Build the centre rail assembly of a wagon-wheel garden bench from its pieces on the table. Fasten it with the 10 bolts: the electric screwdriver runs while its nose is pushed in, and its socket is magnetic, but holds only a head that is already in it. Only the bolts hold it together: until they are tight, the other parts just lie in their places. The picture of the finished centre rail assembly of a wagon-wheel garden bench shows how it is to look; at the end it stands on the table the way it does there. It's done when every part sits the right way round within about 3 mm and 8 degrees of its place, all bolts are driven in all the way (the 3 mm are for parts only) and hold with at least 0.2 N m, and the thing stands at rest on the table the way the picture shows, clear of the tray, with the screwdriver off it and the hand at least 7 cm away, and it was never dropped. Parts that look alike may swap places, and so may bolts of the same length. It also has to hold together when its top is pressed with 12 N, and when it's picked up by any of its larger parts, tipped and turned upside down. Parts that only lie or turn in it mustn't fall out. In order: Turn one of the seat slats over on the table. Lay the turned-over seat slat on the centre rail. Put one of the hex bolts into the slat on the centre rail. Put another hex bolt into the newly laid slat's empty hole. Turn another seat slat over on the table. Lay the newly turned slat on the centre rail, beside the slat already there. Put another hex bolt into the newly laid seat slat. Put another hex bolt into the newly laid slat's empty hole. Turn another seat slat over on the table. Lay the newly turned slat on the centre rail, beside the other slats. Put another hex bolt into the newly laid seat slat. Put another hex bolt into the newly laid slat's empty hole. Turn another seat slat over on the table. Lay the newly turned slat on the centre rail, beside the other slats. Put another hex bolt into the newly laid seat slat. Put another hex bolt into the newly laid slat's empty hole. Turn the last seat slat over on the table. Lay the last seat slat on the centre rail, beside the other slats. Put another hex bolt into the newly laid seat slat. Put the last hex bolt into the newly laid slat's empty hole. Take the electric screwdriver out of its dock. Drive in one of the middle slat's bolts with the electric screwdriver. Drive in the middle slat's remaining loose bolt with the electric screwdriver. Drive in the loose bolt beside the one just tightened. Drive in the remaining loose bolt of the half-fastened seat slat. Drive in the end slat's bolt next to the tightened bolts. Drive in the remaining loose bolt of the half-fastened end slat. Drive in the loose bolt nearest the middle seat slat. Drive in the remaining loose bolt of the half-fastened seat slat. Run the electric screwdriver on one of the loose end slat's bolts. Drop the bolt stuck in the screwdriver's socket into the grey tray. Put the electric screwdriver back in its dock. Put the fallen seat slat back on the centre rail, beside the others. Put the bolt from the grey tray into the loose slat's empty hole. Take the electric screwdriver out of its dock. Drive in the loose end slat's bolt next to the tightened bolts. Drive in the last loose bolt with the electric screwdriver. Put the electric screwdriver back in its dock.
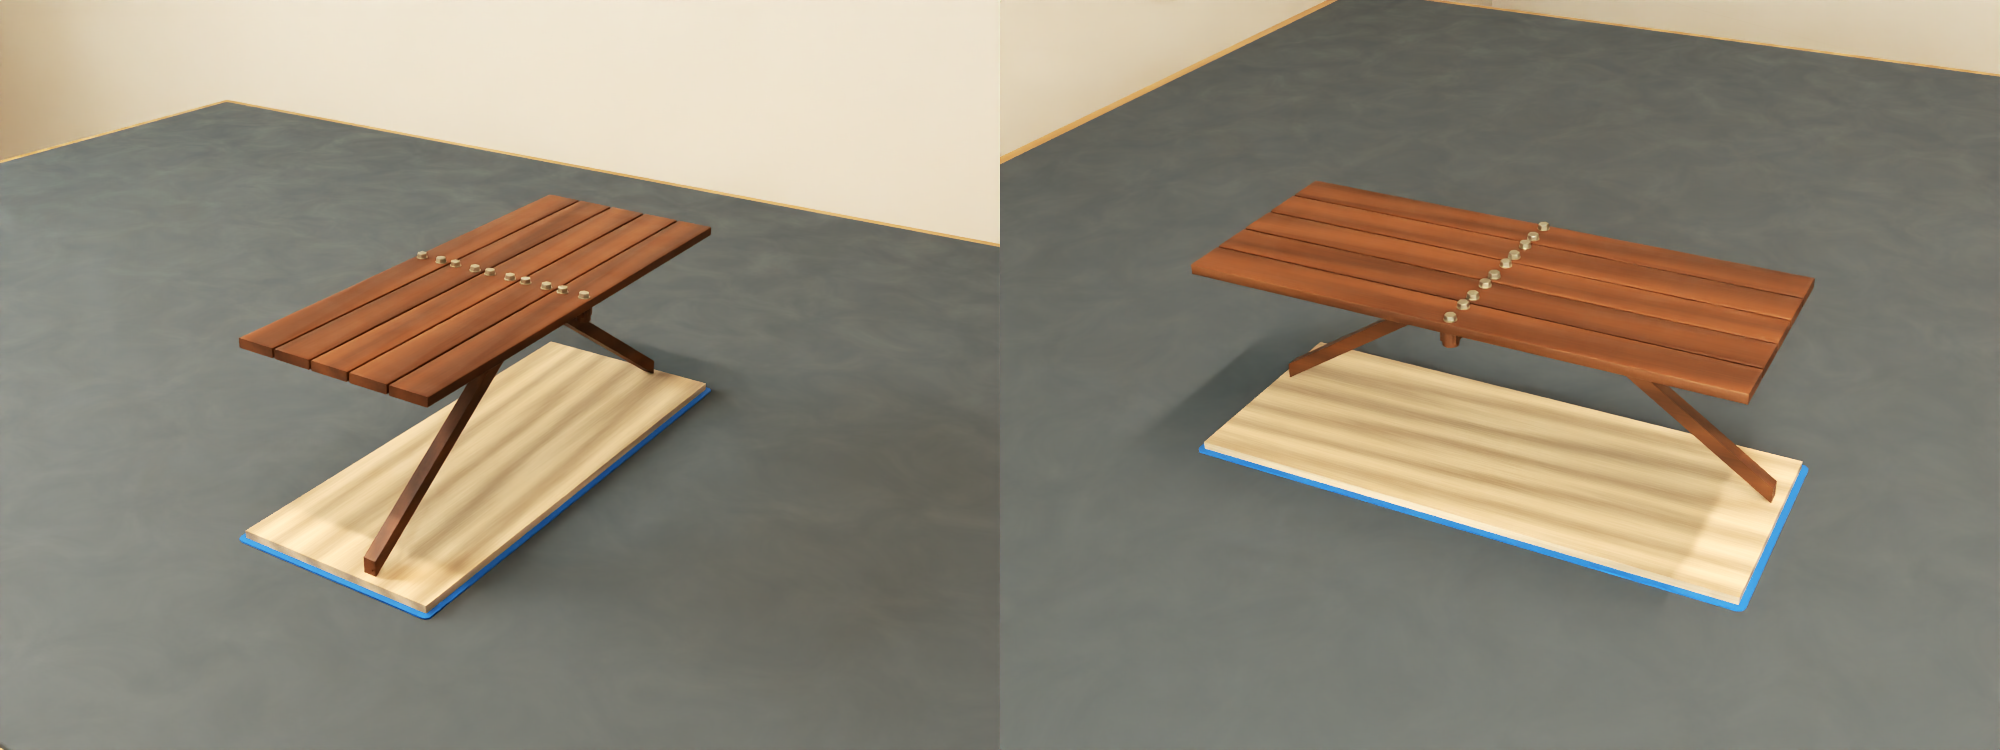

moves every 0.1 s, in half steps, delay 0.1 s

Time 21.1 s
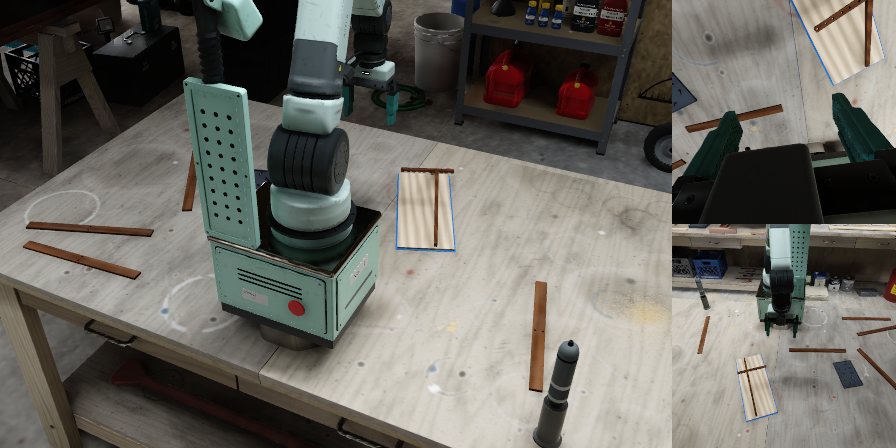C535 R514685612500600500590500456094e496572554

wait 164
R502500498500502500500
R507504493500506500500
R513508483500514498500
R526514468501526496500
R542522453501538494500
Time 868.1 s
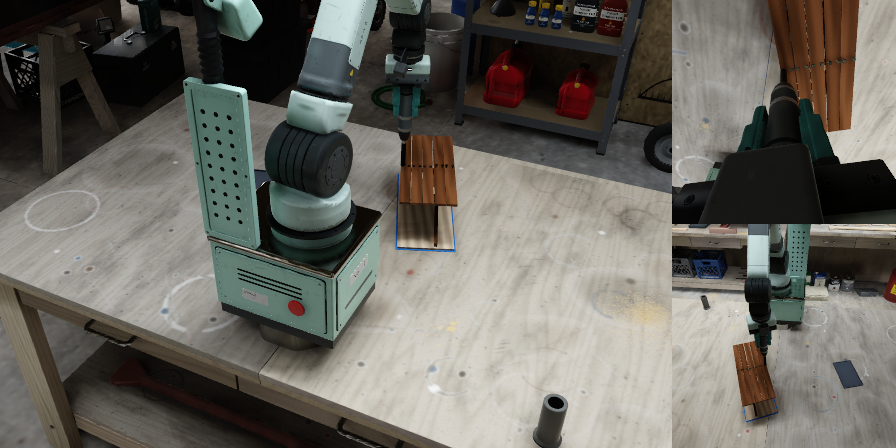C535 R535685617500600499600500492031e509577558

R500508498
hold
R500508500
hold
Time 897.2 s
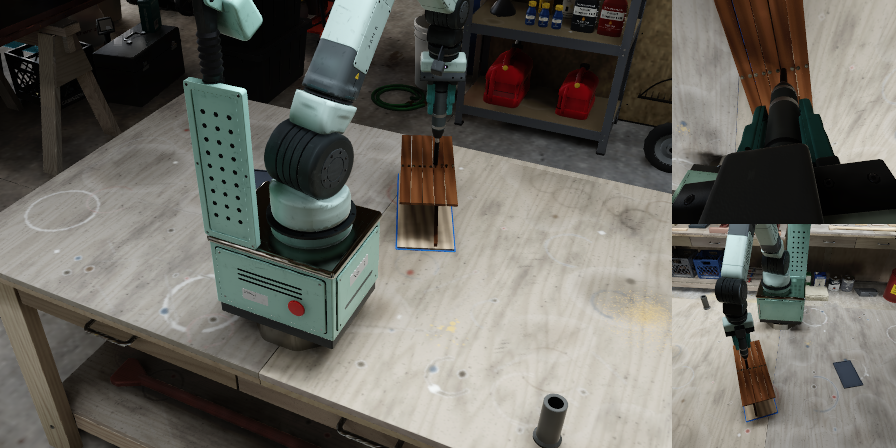C535 R554683616501600501600499493031e517579558

hold
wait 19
R500500500
R500502500
R500504498
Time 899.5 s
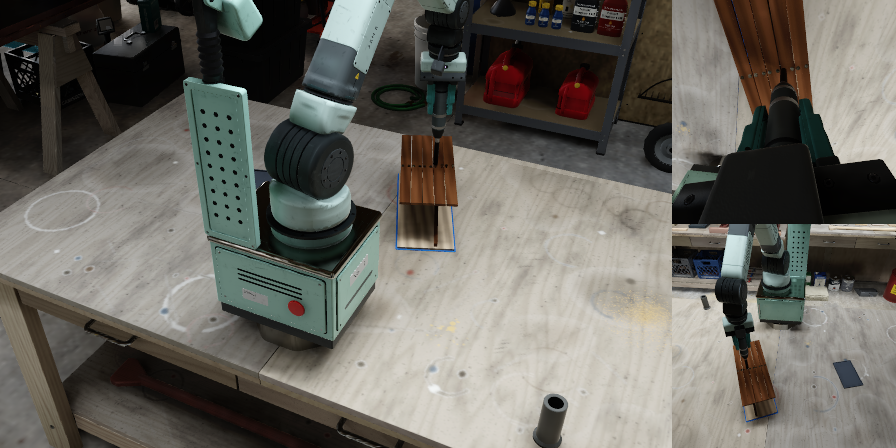C535 R554683616501600501600499492031e517579558

R500506498
R500508498
R500510500
R500510500
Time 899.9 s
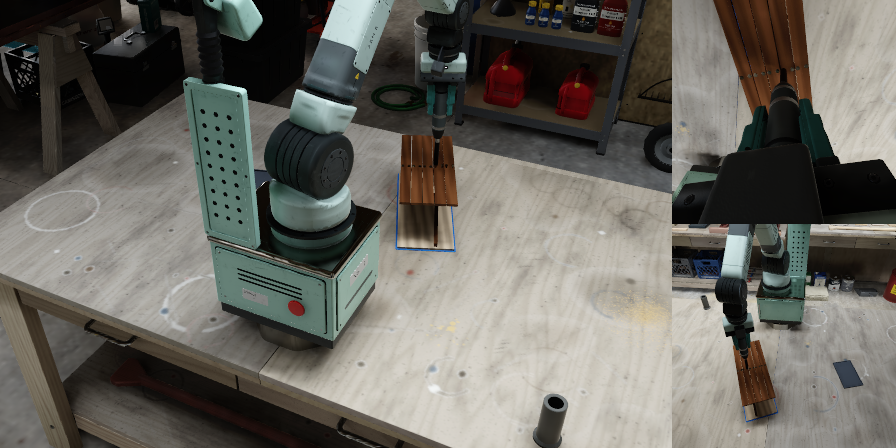C535 R554683615501600501600499493031e517579558

hold
R498508500
hold
R498506498
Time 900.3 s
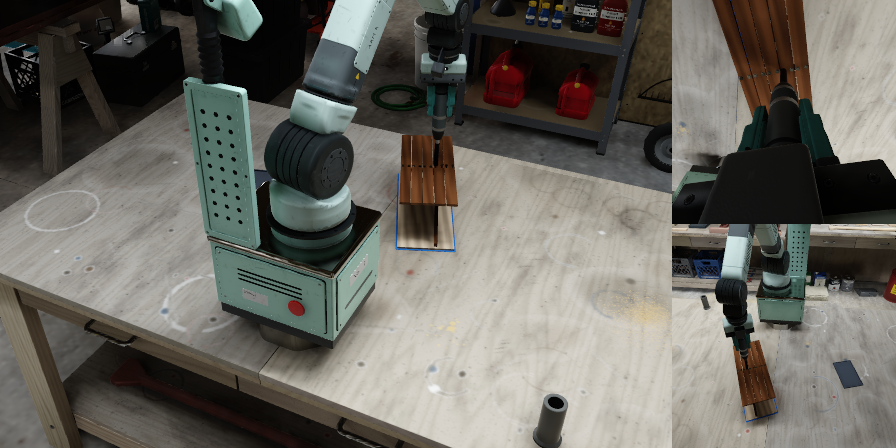C535 R554684615501600500600499492031e517579558

R498506498
hold
R500508500
hold
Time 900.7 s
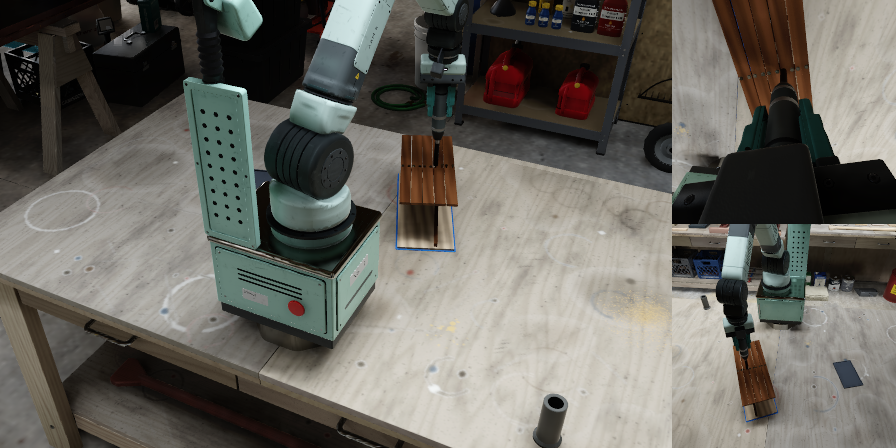C535 R554684615501600501600499492031e517579558

R498508500
hold
hold
hold
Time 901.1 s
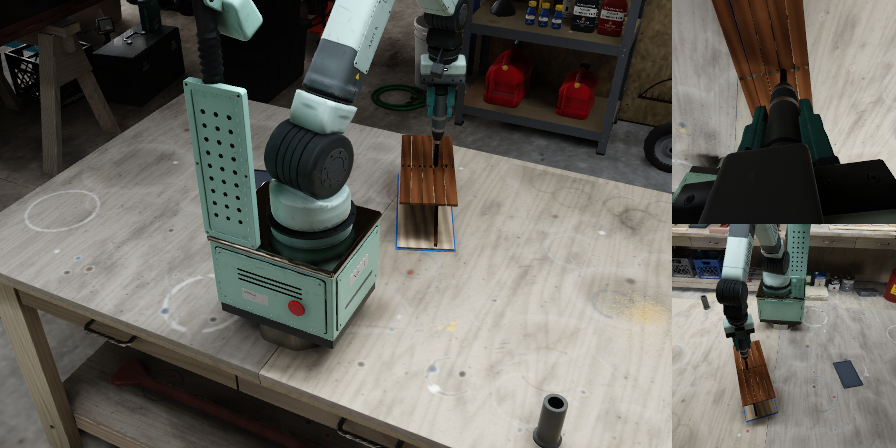C535 R554684616501600500600499492031e517579558

hold
R500508500
hold
R500508500
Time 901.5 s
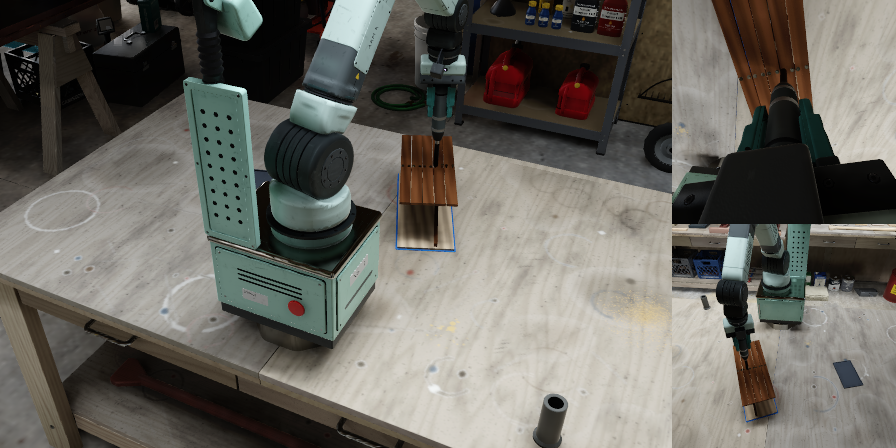C535 R554685616501600500600499492031e517580558

hold
R500508498
hold
R500508500
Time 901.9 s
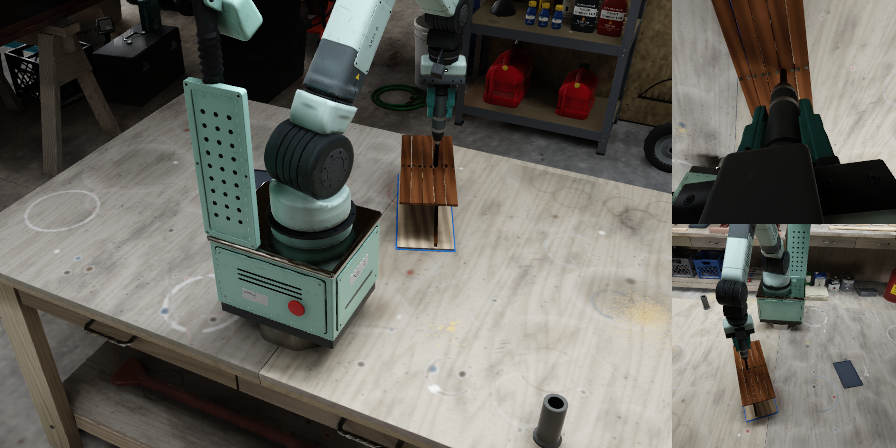C535 R554685616501600500600499493031e518580558

hold
R500508500
hold
hold
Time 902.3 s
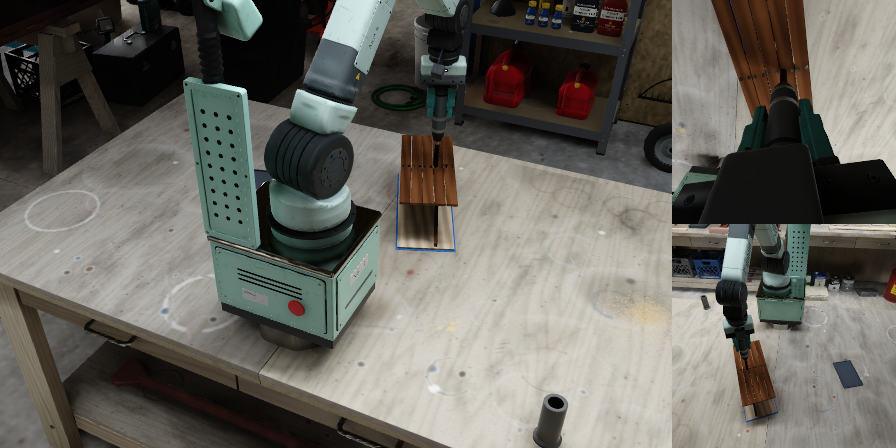C535 R554685616501600500600499493031e518580558

hold
R500508500
hold
R500510500
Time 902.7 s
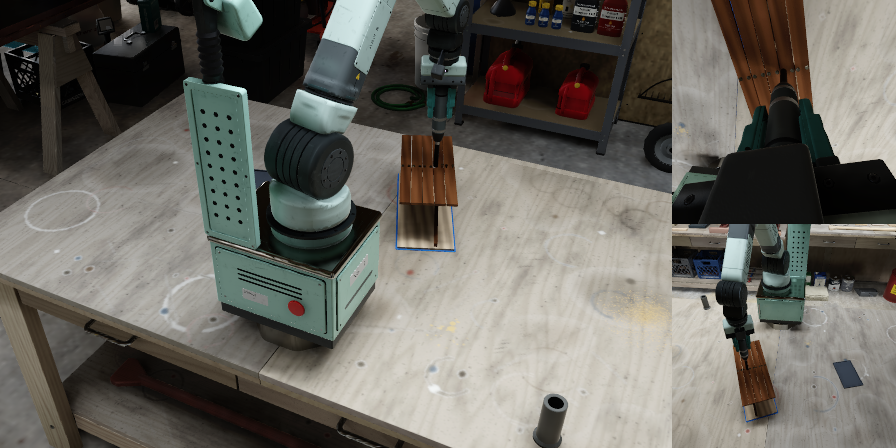C535 R554685616501600500600499493031e518580558

hold
hold
R500508500
hold
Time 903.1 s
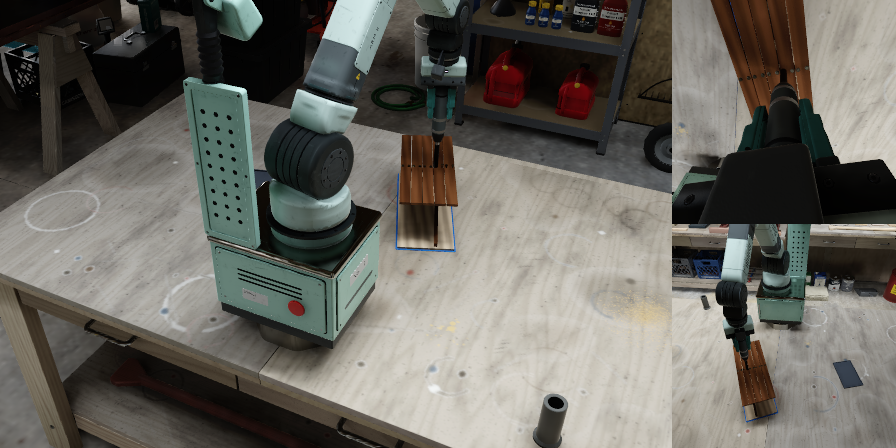C535 R554685616501600500600499493031e518580559

R500510498
hold
R498508500
hold
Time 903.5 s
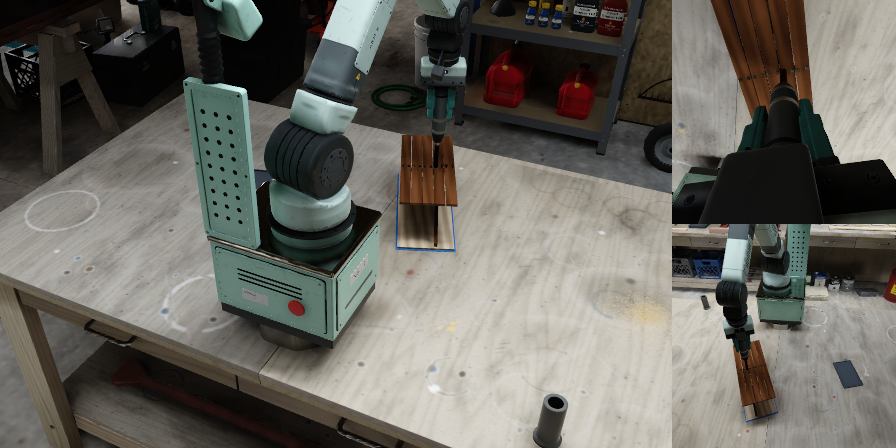C535 R554686616501600500600499493031e518580559

hold
R500510500
hold
hold
